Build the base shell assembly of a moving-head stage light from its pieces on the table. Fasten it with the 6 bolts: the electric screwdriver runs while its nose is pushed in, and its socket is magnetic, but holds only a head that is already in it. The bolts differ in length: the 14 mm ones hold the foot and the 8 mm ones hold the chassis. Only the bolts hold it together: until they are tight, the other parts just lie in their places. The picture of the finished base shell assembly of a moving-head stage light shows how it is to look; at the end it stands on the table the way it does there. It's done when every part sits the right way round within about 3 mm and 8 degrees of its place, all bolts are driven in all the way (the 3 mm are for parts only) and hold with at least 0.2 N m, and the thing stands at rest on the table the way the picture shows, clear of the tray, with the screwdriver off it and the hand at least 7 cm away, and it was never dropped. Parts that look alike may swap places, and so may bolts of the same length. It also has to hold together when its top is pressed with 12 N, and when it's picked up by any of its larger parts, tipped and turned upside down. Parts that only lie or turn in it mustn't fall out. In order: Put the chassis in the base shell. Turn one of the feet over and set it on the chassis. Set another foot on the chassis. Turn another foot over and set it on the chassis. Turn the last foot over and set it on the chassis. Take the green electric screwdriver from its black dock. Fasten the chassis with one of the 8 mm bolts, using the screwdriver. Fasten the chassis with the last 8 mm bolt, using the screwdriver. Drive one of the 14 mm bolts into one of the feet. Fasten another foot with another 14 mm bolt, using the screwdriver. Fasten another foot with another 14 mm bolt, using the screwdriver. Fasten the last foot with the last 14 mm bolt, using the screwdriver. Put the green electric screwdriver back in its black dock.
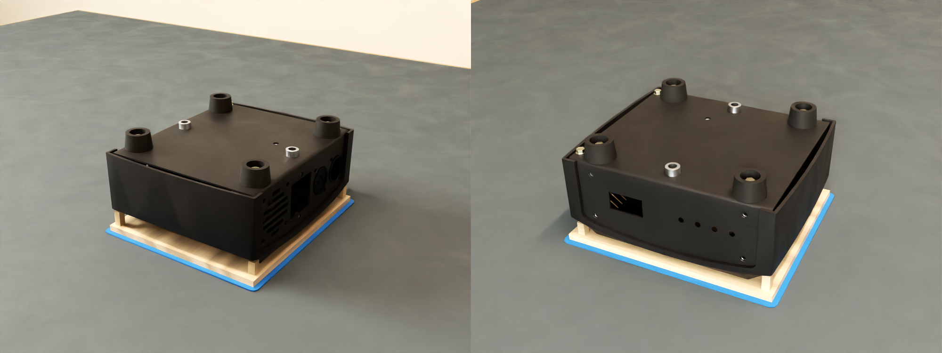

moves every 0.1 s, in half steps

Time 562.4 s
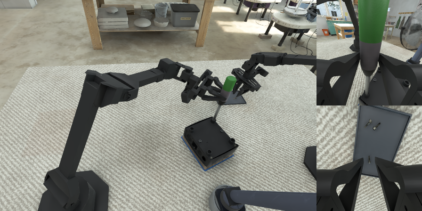C546 R605647413498600502460497592022 L564603359582516445444501417032

L500530496
hold
L498530495502502507500
L498532493
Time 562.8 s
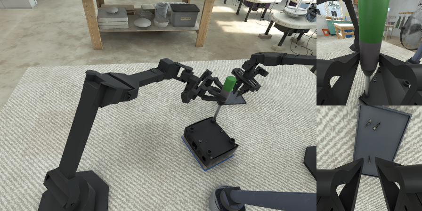C546 R605647413498600502460497592022 L564604359582516445444501417032

hold
L498534493
hold
L498534493501502509500
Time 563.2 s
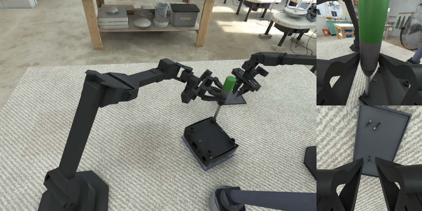C546 R605647413498600502460497592022 L564604359582516445444501417032

hold
hold
hold
hold
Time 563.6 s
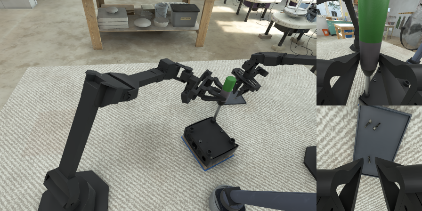C546 R605647413498600503460497592022 L564604359582516445444501417032

hold
L498536493
hold
hold
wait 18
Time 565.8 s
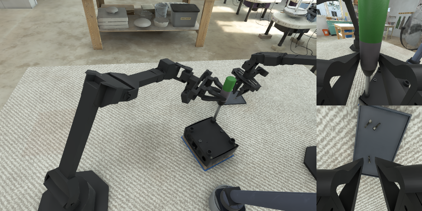C546 R605647413498600503460497592022 L564604359582516445444501417032

hold
hold
hold
hold
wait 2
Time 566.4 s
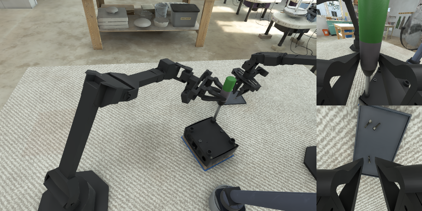C546 R605647413498600503460497592022 L564604359582516445444502417032

hold
hold
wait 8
R496480505505498504503 L498532493
R497494503503498503500 L498522495500502506500
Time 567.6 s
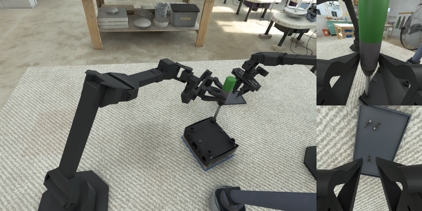C546 R605647413498600503460497592025 L564604359582516445444502417032

R499506504501498503489 L498506495503502503500
R499516502 L498484495504502500500
R501522503499500502486 L498466495508502497500
R501520503 L500456496508502495500
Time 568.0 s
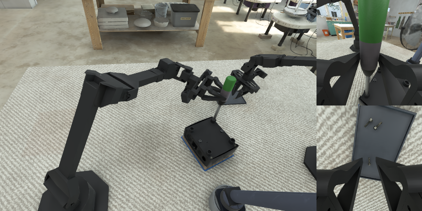C546 R605650413498600502459497591021 L564603359582516445444502417032

R501516503 L500448496
R501512503 L498440493507500492500
R501510503 L500428496
L500410500506498490500
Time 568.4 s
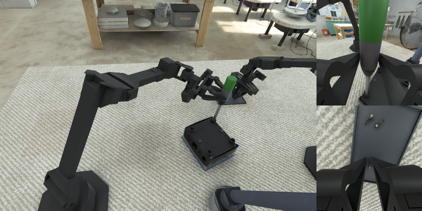C546 R605653413498600502459497591011 L564603359581517444443502418032

R501502503 L502390505506492490500
L507370516507484488500
R500498504500500500489 L515362527510474485500
L522362543510464485500
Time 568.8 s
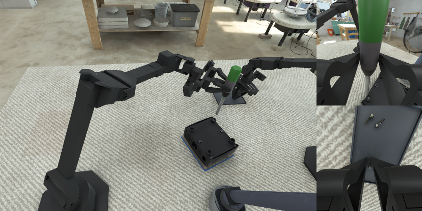C546 R605653413498600502459497591004 L566594362586517452451501413032

L526360553510454487500
L529358557511450487500
L528356554511450487500
L529358548512454485500
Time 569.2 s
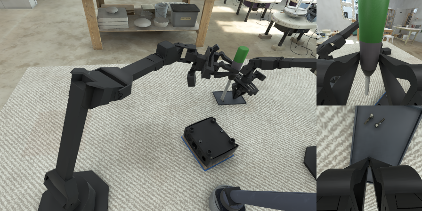C546 R605653413498600502459497591002 L571584372595517473473502404032

L522368537512460485500
L516382525513470488500
L506394511513480488500
hold
